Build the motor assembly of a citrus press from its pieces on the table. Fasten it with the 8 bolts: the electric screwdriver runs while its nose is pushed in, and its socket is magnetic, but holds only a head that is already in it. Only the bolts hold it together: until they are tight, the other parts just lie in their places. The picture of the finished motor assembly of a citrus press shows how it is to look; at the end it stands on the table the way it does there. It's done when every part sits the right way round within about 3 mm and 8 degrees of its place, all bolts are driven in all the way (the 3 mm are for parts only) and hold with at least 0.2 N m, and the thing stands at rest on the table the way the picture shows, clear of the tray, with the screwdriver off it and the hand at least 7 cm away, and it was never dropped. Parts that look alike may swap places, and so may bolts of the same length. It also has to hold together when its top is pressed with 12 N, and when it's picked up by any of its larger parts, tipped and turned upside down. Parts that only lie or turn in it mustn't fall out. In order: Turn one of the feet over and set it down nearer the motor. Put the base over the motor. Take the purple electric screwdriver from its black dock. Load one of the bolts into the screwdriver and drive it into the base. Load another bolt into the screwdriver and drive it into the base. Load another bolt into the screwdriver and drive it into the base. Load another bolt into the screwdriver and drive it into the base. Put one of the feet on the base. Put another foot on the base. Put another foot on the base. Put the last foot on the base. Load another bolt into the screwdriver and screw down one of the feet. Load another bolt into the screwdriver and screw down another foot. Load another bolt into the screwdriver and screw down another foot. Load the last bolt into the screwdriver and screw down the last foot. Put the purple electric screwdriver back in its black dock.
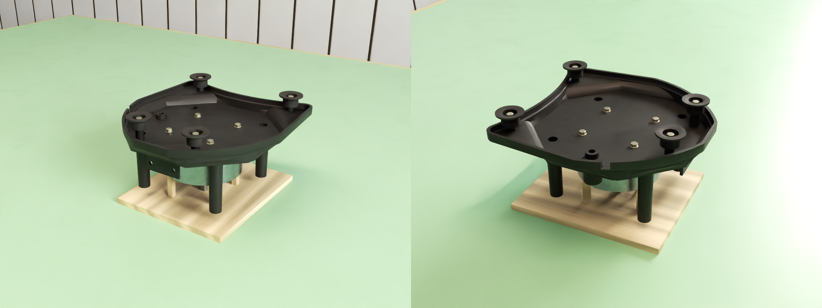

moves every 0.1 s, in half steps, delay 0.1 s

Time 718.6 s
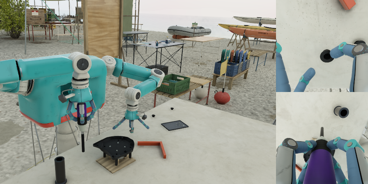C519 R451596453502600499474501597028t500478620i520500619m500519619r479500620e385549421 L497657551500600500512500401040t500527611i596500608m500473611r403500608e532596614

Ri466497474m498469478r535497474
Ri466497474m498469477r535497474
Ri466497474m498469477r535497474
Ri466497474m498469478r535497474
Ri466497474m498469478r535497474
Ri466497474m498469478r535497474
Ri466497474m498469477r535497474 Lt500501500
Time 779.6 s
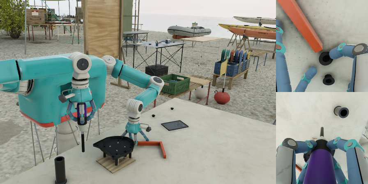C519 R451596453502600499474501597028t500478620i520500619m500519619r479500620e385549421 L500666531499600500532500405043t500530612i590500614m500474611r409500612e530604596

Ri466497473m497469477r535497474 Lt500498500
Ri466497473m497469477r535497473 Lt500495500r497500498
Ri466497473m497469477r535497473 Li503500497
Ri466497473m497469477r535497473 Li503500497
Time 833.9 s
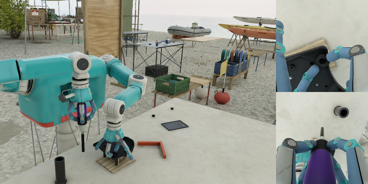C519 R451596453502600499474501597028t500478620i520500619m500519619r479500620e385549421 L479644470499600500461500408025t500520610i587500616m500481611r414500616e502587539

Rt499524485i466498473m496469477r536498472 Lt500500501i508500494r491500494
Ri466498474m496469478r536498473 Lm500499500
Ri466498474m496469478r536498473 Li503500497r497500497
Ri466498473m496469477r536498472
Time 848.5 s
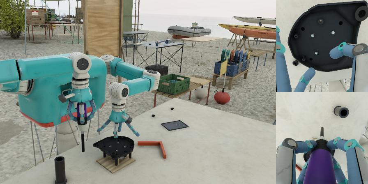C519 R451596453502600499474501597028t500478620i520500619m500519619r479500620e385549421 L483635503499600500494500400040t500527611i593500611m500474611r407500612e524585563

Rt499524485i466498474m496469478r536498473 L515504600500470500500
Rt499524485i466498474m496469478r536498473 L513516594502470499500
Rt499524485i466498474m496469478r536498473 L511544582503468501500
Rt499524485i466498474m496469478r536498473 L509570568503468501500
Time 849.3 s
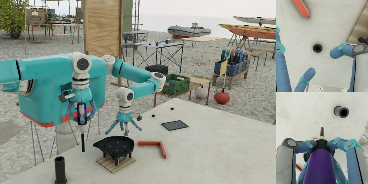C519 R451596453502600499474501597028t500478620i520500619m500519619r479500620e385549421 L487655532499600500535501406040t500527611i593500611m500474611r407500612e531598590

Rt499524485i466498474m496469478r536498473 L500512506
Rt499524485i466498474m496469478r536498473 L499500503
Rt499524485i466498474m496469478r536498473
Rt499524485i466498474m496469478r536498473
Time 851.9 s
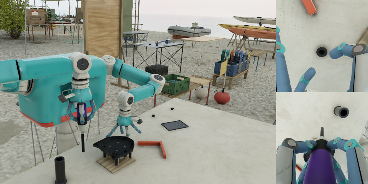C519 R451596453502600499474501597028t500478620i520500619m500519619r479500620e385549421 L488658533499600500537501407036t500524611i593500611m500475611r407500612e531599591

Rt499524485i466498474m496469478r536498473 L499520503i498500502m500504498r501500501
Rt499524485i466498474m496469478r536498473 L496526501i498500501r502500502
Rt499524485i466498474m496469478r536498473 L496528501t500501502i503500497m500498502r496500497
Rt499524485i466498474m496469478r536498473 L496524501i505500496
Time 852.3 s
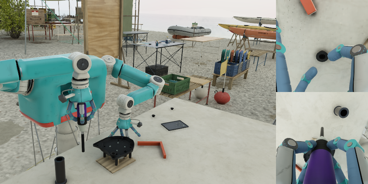C519 R451596453502600499474501597028t500478620i520500619m500519619r479500620e385549421 L487664533499600500537501407030t500522610i590500613m500478610r408500612e530603592

Rt499524485i466498474m496469478r536498473 L498516501i506500495
Rt499524485i466498474m496469478r536498473 L499510503t500501500r497500497
Rt499524485i466498474m496469478r536498473 L499504503
Rt499524485i466498474m496469478r536498473 Li502500498
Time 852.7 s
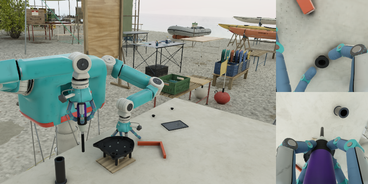C519 R451596453502600499474501597028t500478620i520500619m500519619r479500620e385549421 L487667533499600500537501407034t500524611i594500610m500476611r406500610e529605592

Rt499524485i466498474m496469478r536498473 L500496500r497500497
Rt499524485i466498474m496469478r536498473 Lt500492500i502500498m500508500r498500498
Rt499524485i466498474m496469478r536498473 Lt500488500m500512500
Rt499524485i466498474m496469478r536498473 Lt500489500m500512500
Rt499524485i466498474m496469478r536498473 Lt500501499m500503498r498500498
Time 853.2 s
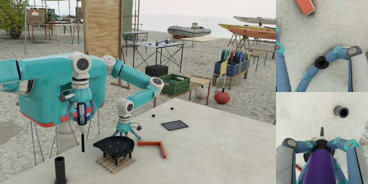C519 R451596453502600499474501597028t500478620i520500619m500519619r479500620e385549421 L487667533499600500537501407020t500516613i594500611m500483614r406500611e529605592

Rt499524485i466498474m496469478r536498473 Lt500501497i499500500m500504495r501500500
Rt499524485i466498474m496469478r536498473 Li498500502r502500502
Rt499524485i466498474m496469478r536498473 Lt500495498i497500502m500505498r502500502
Rt499524485i466498474m496469478r536498473 Li498500501r501500501
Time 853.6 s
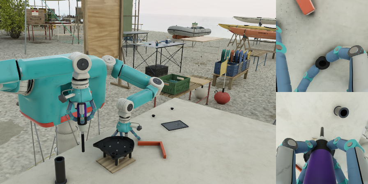C519 R451596453502600499474501597028t500478620i520500619m500519619r479500620e385549421 L487667533499600500537501407020t500518611i591500613m500484610r410500614e529605592

Rt499524485i466498474m496469478r536498473 Lr501500501
Rt499524485i466498474m496469478r536498473 Li496500503m500505498
Rt499524485i466498474m496469478r536498473 Li494500504m500506497r501500501
Rt499524485i466498474m496469478r536498473
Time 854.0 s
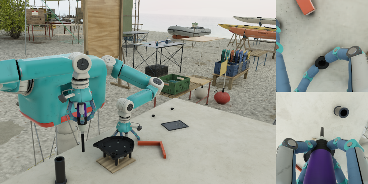C519 R451596453502600499474501597028t500478620i520500619m500519619r479500620e385549421 L487667533499600500537501407020t500516611i587500616m500483612r411500614e529605592

Rt499524485i466498474m496469478r536498473 Li497500502
Rt499524485i466498474m496469478r536498473 Li498500501
Rt499524485i466498474m496469478r536498473
Rt499524485i466498474m496469478r536498473
Rt499524485i466498474m496469478r536498473 Li498500501
Rt499524485i466498474m496469478r536498473
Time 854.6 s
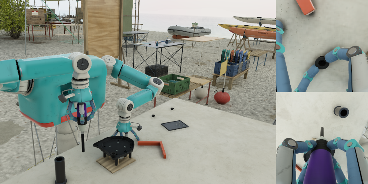C519 R451596453502600499474501597028t500478620i520500619m500519619r479500620e385549421 L487667533499600500537501407019t500516611i584500617m500484612r411500615e529604592

Rt499524485i466498474m496469478r536498473
Rt499524485i466498474m496469478r536498473
Rt499524485i466498474m496469478r536498473
Rt499524485i466498474m496469478r536498473
Rt499524485i466498474m496469478r536498473
Rt499524485i466498474m496469478r536498473
Rt499524485i466498474m496469478r536498473
Rt499524485i466498474m496469478r536498473
Rt499524485i466498474m496469478r536498473
Rt499524485i466498474m496469478r536498473
Rt499524485i466498474m496469478r536498473
Rt499524485i466498474m496469478r536498473
Rt499524485i466498474m496469478r536498473
Rt499524485i466498474m496469478r536498473
Rt499524485i466498474m496469478r536498473
Rt499524485i466498474m496469478r536498473
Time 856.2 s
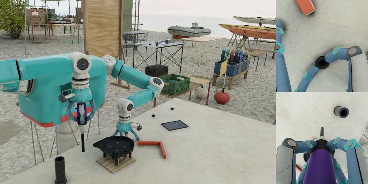C519 R451596453502600499474501597028t500478620i520500619m500519619r479500620e385549421 L487667533499600500537501407019t500516611i584500617m500484612r411500615e529604592

Rt499524485i466498474m496469478r536498473
Rt499524485i466498474m496469478r536498473
Rt499524485i466498474m496469478r536498473
Rt499524485i466498474m496469478r536498473
Rt499524485i466498474m496469478r536498473
Rt499524485i466498474m496469478r536498473
Rt499524485i466498474m496469478r536498473
Rt499524485i466498474m496469478r536498473
Rt499524485i466498474m496469478r536498473
Rt499524485i466498474m496469478r536498473
Rt499524485i466498474m496469478r536498473
Rt499524485i466498474m496469478r536498473
Rt499524485i466498474m496469478r536498473
Rt499524485i466498474m496469478r536498473
Rt499524485i466498474m496469478r536498473
Rt499524485i466498474m496469478r536498473
Rt499524485i466498474m496469478r536498473
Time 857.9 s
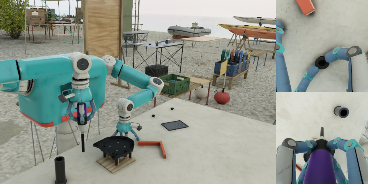C519 R451596453502600499474501597028t500478620i520500619m500519619r479500620e385549421 L487667533499600500537501407019t500516611i584500617m500484612r411500615e529604592

Rt499524485i466498474m496469478r536498473
Rt499524485i466498474m496469478r536498473
Rt499524485i466498474m496469478r536498473
Rt499524485i466498474m496469478r536498473
Rt499524485i466498474m496469478r536498473
Rt499524485i466498474m496469478r536498473
Rt499524485i466498474m496469478r536498473
Rt499524485i466498474m496469478r536498473
Rt499524485i466498474m496469478r536498473
Rt499524485i466498474m496469478r536498473
Rt499524485i466498474m496469478r536498473
Rt499524485i466498474m496469478r536498473 L498496501
Rt499524485i466498474m496469478r536498473 L498484501
Rt499524485i466498474m496469478r536498473 L498466501
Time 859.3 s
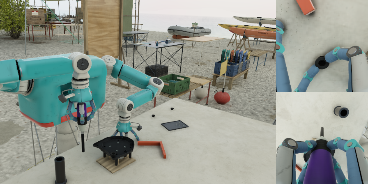C519 R451596453502600499474501597028t500478620i520500619m500519619r479500620e385549421 L487665533499600500537501407019t500516611i583500618m500484611r411500615e529604592

Rt499524485i466498474m496469478r536498473 L497440499
Rt499524485i466498474m496469478r536498473 L497418497
Rt499524485i466498474m496469478r536498473 L495404491
Rt499524485i466498474m496469478r536498473 L491402486
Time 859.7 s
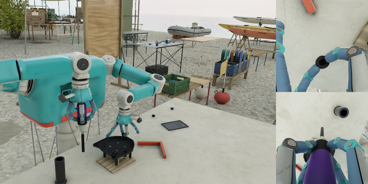C519 R451596453502600499474501597028t500478620i520500619m500519619r479500620e385549421 L487650532499600500537500407018t500516611i583500618m500485611r411500615e531596589

Rt499524485i466498474m496469478r536498473 L482408474
Rt499524485i466498474m496469478r536498473 L470422463
Rt499524485i466498474m496469478r536498473 L458452446
Rt499524485i466498474m496469478r536498473 L449480430
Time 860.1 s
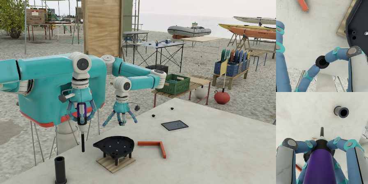C519 R451596453502600499474501597028t500478620i520500619m500519619r479500620e385549421 L481635524499600500537500407018t500516611i583500618m500485611r411500615e530588577

Rt499524485i466498474m496469478r536498473 L445494419
Rt499524485i466498474m496469478r536498473 L443496413
Rt499524485i466498474m496469478r536498473 L444494415499498498500
Rt499524485i466498474m496469478r536498473 L445496419m500504499
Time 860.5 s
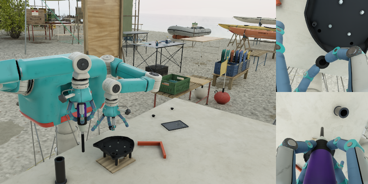C519 R451596453502600499474501597028t500478620i520500619m500519619r479500620e385549421 L469635506500600501538501407018t500516611i583500618m500485611r411500615e519588557

Rt499524485i466498474m496469478r536498473 L449506424
Rt499524485i466498474m496469478r536498473 L454514433
Rt499524485i466498474m496469478r536498473 L466516452
Rt499524485i466498474m496469478r536498473 L479514473
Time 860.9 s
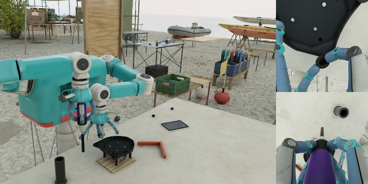C519 R451596453502600499474501597028t500478620i520500619m500519619r479500620e385549421 L460638491500600501538501407018t500516612i583500618m500485611r411500615e508588545

Rt499524485i466498474m496469478r536498473 L490508488
Rt499524485i466498474m496469478r536498473
Rt499524485i466498474m496469478r536498473
Rt499524485i466498474m496469478r536498473
Rt499524485i466498474m496469478r536498473
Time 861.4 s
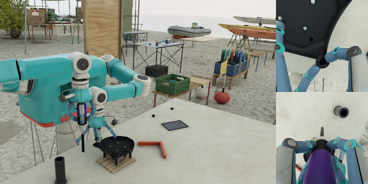C519 R451596453502600499474501597028t500478620i520500619m500519619r479500620e385549421 L459639490500600501538501407018t500516612i583500618m500485611r411500615e507588544

Rt499524485i466498474m496469478r536498473
Rt499524485i466498474m496469478r536498473 Lt500496497
Rt499524485i466498474m496469478r536498473
Rt499524485i466498474m496469478r536498473
Rt499524485i466498474m496469478r536498473
Rt499524485i466498474m496469478r536498473
Rt499524485i466498474m496469478r536498473
Rt499524485i467498474m496469478r536498473
Rt499524485i467498474m496469478r536498473
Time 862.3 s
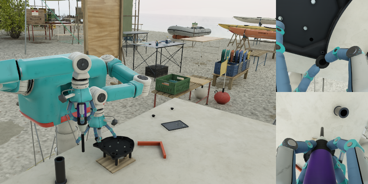C519 R451596453502600499474501597028t500478620i520500619m500519619r479500620e385549421 L459639490500600501538501407018t500516611i583500618m500485611r411500615e507588544

Rt499524485i466498474m496469478r536498473
Rt499524485i466498474m496469478r536498473
Rt499524485i467498474m496469478r536498473 Lm500503498
Rt499524485i467498474m496469478r536498473
Rt499524485i467498474m496469478r536498473
Rt499524485i466498474m496469478r536498473
Rt499524485i467498474m496469478r536498473
Rt499524485i467498474m496469478r536498473
Rt499524485i467498474m496469478r536498473
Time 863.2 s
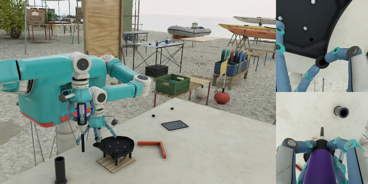C519 R451596453502600499474501597028t500478620i520500619m500519619r479500620e385549421 L459639490500600501538501407018t500516611i583500618m500485611r411500615e507588544

Rt499524485i467498474m496469478r536498473
Rt499524485i467498474m496469478r536498473
Rt499524485i467498474m496469478r536498473
Rt499524485i467498474m496469478r536498473
Rt499524485i467498474m496469478r536498473
Rt499524485i467498474m496469478r536498473
Rt499524485i467498474m496469478r536498473
Rt499524485i467498474m496469478r536498473
Rt499524485i467498474m496469478r536498473 L498498501
Rt499524485i467498474m496469478r536498473 L500500500
Rt499524485i467498474m496469478r536498473 L500506500
Rt499524485i467498474m496469478r536498473 L501510502
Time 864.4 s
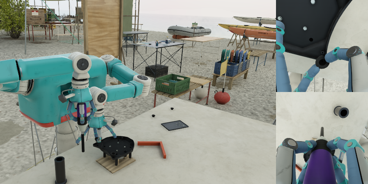C519 R451596453502600499474501597028t500478620i520500619m500519619r479500620e385549421 L459640490500600500538500407018t500516611i583500618m500485611r411500615e507589544

Rt499524485i467498474m496469478r536498473 L499512503
Rt499524485i467498474m496469478r536498473 L501512502m500503499
Rt499524485i467498474m496469478r536498473 L500512500
Rt499524485i467498474m496469478r536498473 L498508501
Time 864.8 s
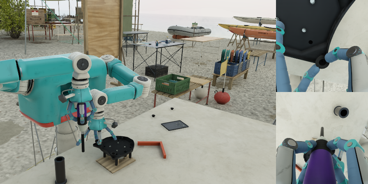C519 R451596453502600499474501597028t500478620i520500619m500519619r479500620e385549421 L459643490500600501538501407018t500516611i583500618m500485611r411500615e507591544

Rt499524485i467498474m496469478r536498473
Rt499524485i467498474m496469478r536498473
Rt499524485i467498474m496469478r536498473
Rt499524485i467498474m496469478r536498473
Rt499524485i467498474m496469478r536498473
Rt499524485i467498474m496469478r536498473
Rt499524485i467498474m496469478r536498473
Rt499524485i467498474m496469478r536498473
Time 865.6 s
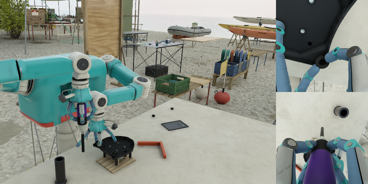C519 R451596453502600499474501597028t500478620i520500619m500519619r479500620e385549421 L459644490500600501538500407018t500516611i583500618m500484612r411500615e506591544

Rt499524485i467498474m496469478r536498473
Rt499524485i467498474m496469478r536498473 Lt500498498m500502499
Rt499524485i467498474m496469478r536498473 Lt500499500m500501500
Ri467498474m496469478r536498473 Lt500501500m500499500
Ri467498474m496469478r536498473 Lt500502500m500498500
Ri467498474m496469478r536498473
Ri467498474m496469478r536498473
Ri467498474m496469478r536498473 Lt500501500m500499500
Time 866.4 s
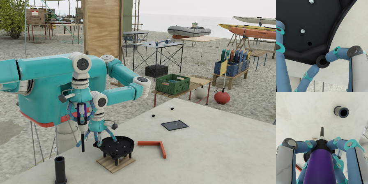C519 R451596453502600499474501597028t500478620i520500619m500519619r479500620e385549421 L459644490500600501538500407022t500518611i583500618m500483612r411500615e506591544

Ri467498474m496469478r536498473
Ri467498474m496469478r536498473
Ri467498474m496469478r536498473
Ri467498474m496469478r536498473
Ri467498474m496469478r536498473
Ri467498474m496469478r536498473
Ri467498474m496469478r536498473 Lt500500499
Ri467498474m496469478r536498473
Ri467498474m496469478r536498473
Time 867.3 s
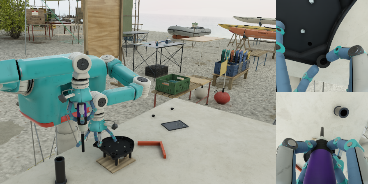C519 R451596453502600499474501597028t500478620i520500619m500519619r479500620e385549421 L459644490500600501538500407023t500519611i583500618m500482612r411500615e506591544

Ri467498474m496469478r536498473
Ri467498474m496469478r536498473
Ri467498474m496469478r536498473
Ri467498474m496469478r536498473 Lt500500501
Ri467498474m496469478r536498473
Ri467498474m496469478r536498473
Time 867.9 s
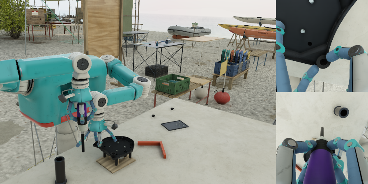C519 R451596453502600499474501597028t500478620i520500619m500519619r479500620e385549421 L459644490500600501538500407023t500519611i583500618m500482612r411500615e506591544

Ri467498474m496469478r536498473
Ri467498474m496469478r536498473
Ri467498474m496469478r536498473
Ri467498474m496469478r536498473 Lt500499500
Ri467498474m496469478r536498473
Ri467498474m496469478r536498473
Ri467498474m496469478r536498473 Lt500500499
Ri467498474m496469478r536498473
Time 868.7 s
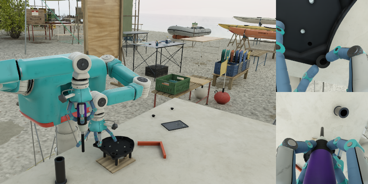C519 R451596453502600499474501597028t500478620i520500619m500519619r479500620e385549421 L459644490500600501538500407022t500518612i583500618m500482612r411500615e506591544

Ri467498474m496469478r536498473
Ri467498474m496469478r536498473
Ri467498474m496469478r536498473
Ri467498474m496469478r536498473
Ri467498474m496469478r536498473
Ri467498474m496469478r536498473
Ri467498474m496469478r536498473 Lt500501501
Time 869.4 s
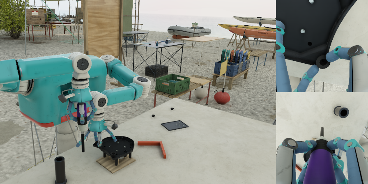C519 R451596453502600499474501597028t500478620i520500619m500519619r479500620e385549421 L459644490500600501538500407023t500518611i583500618m500482612r411500615e506591544

Ri467498474m496469478r536498473
Ri467498474m496469478r536498473
Ri467498474m496469478r536498473
Ri467498474m496469478r536498473
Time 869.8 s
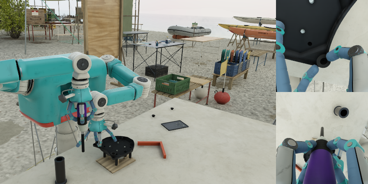C519 R451596453502600499474501597028t500478620i520500619m500519619r479500620e385549421 L459644490500600501538500407023t500519612i583500618m500482612r411500615e506591544

Ri467498474m496469478r536498473
Ri467498474m496469478r536498473 Lt500499500
Ri467498474m496469478r536498473
Ri467498474m496469478r536498473
Ri467498474m496469478r536498472 Lt500500499
Ri467498474m496469478r536498472
Ri467498474m496469478r536498473
Ri467498474m496469478r536498473
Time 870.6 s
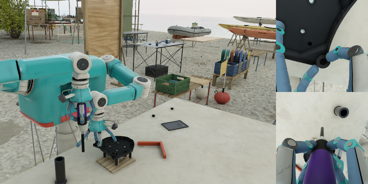C519 R451596453502600499474501597028t500478620i520500619m500519619r479500620e385549421 L459644490500600501538500407023t500519611i583500618m500482612r411500615e506591544

Ri467498474m496469478r536498473
Ri467498474m496469478r536498472
Ri467498474m496469478r536498472
Ri467498474m496469478r536498472
Ri467498474m496469478r536498473
Ri467498474m496469478r536498473 Lt500500501
Ri467498474m496469478r536498472
Ri467498474m496469478r536498472
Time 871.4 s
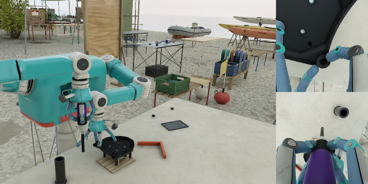C519 R451596453502600499474501597028t500478620i520500619m500519619r479500620e385549421 L459644490500600501538500407023t500519612i583500618m500482612r411500615e506591544

Ri467498474m496469478r536498472 Li502500499r499500499
Ri467498474m496469478r536498472 Li508500495r496500497
Ri467498474m496469478r536498472 Li509500494
Ri467498474m496469478r536498472 Li509500493r494500495
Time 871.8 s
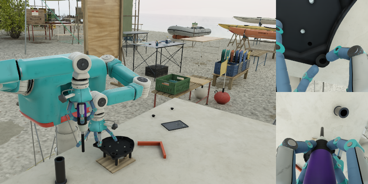C519 R451596453502600499474501597028t500478620i520500619m500519619r479500620e385549421 L459644490500600501538500407023t500519612i590500613m500482612r408500613e506591544

Ri467498474m496469478r536498472 Li506500495r496500497
Ri467498474m496469478r536498472 Li505500496r497500497
Ri467498474m496469478r536498472 Lr497500497
Ri467498474m496469478r536498472
